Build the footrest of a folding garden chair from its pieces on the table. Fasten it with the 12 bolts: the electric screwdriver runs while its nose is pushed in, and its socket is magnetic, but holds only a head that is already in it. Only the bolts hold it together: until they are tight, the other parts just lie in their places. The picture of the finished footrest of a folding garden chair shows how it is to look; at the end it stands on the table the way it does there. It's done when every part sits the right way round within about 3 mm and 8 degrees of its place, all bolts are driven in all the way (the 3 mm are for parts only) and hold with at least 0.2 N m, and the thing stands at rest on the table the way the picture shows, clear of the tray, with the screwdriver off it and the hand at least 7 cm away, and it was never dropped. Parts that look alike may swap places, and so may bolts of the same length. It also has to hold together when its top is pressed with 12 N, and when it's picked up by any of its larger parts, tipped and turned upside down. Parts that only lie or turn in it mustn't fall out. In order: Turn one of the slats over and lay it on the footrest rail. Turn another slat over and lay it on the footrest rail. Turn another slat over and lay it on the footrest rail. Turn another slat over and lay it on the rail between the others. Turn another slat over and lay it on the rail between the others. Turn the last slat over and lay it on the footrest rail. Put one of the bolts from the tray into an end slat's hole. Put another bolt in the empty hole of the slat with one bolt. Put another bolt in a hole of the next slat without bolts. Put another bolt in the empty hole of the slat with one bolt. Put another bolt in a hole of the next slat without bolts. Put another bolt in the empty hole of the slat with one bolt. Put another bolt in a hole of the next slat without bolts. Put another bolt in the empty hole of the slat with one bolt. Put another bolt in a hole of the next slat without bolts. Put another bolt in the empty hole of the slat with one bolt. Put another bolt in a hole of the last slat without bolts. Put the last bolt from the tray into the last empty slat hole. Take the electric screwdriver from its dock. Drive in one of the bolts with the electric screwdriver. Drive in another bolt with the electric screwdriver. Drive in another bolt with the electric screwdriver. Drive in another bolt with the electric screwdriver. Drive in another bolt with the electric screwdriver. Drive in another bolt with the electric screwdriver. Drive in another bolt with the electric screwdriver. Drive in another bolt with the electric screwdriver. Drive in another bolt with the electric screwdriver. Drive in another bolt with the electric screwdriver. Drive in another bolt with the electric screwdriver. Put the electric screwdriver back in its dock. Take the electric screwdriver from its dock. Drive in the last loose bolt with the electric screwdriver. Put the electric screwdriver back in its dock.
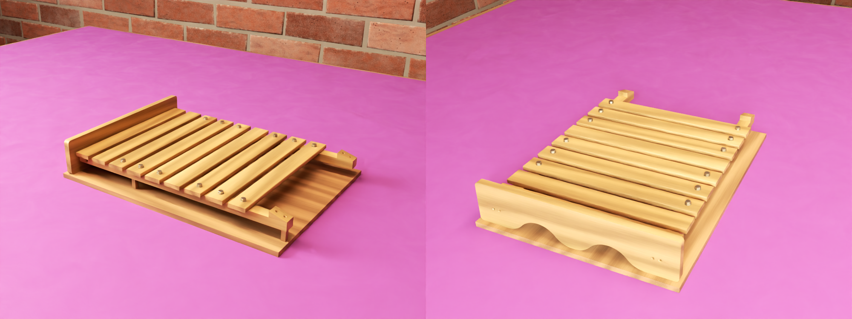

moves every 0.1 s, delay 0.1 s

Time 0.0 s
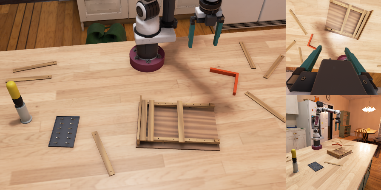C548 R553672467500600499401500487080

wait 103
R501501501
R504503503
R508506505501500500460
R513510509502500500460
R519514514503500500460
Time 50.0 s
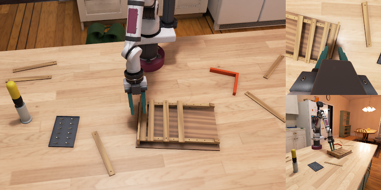C548 R492728435509595471401506487033

R452499495484492498500
R453501495484492499500
R452502496484492499500
R452505496484492498500
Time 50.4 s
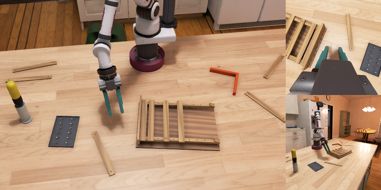C548 R472727433518586452404505473033

R456509496485492498500
R463513496487493499500
R471518496489495499500
R479521497492497499500
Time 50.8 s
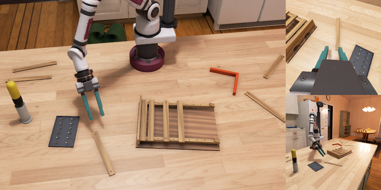C548 R454732432527574438408501461033

R488520498496499500500
R495517498
R498512499
R500508500
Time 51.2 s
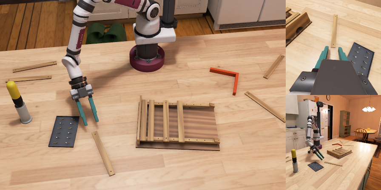C548 R450740431529570435409500459033

hold
hold
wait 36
R500500499
R501501497
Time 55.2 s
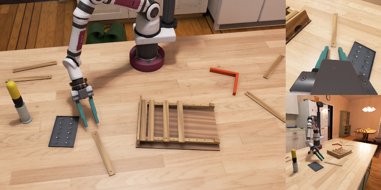C548 R450741431529570435409500460033

R503503494
R505506490499500500500
R505509487
R504508488
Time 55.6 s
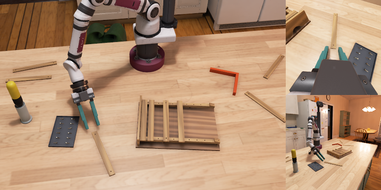C548 R451743428529570434409500459033

R503507492
R502506496
R501505499500500500497
hold
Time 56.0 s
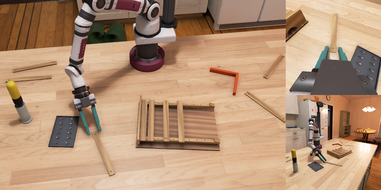C548 R452746424529570434409499459033

hold
R500500500500500500497
R500500500500500500497
hold
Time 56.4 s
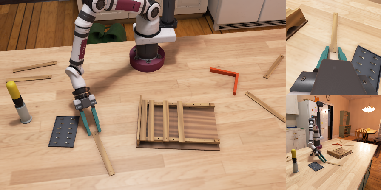C548 R452747424529570434409499459029

R500500500500500500497
hold
R500500500500500500497
hold
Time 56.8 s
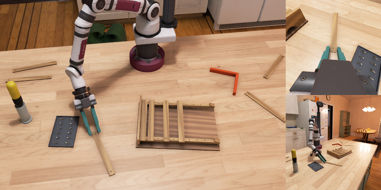C548 R452747424529570434409499459024

R500500500500500500497
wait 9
R500498500
R499495499
R500489499
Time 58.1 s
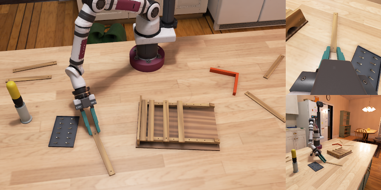C548 R452746424529570434409499459021

R500481500
R501474502500497498500
R502470505501494495500
R504471509502490492500
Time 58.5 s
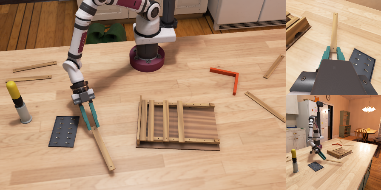C548 R453737425532569435410501457021

R505475512504487490500
R505478516507487490500
R505481519509486490500
R504484520511486491500
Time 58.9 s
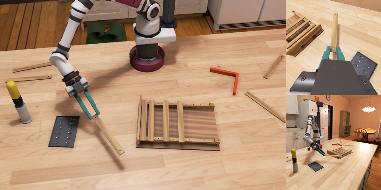C548 R455726431551568448420516443021

R502486522512487492500
R501486523513488494500
R501486524515488495500
R501487523516489496500
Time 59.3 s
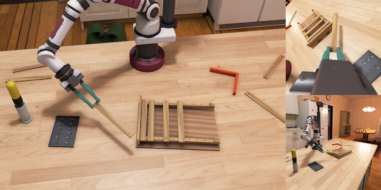C548 R456719441566570472434535434021

R501488523516490498500
R500489522517490499500
R499490522518491501500
R498490522517492502500
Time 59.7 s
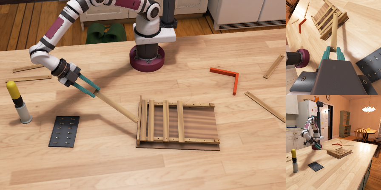C548 R456714451569572499444553436021

R497490522517492504500
R497491521517493505500
R496491520517494507500
R496490520517494508500
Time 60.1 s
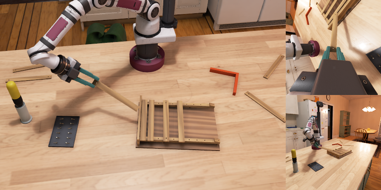C548 R454710460563574524446564445021

R497490521517495509500
R497491520516496510500
R497491519515496512500
R498491519514496513500
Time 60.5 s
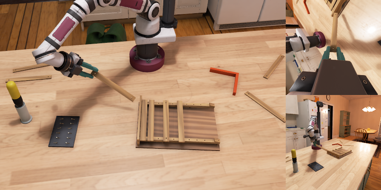C548 R452706469550574545439567458021

R498491518513497513500
R499491517513498514500
R500491516512498515500
R503491515511498515500
